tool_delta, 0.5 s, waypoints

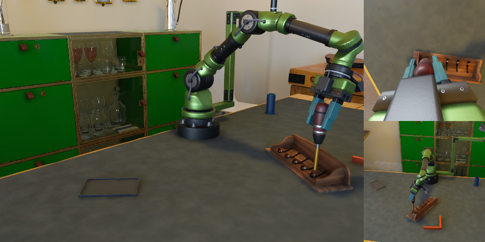R 362 270 878, -34 92 -20, -50 0 87, 39. Camera 443, 0 29 96, 100 0 0

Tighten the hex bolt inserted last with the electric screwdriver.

R496500510500500500461
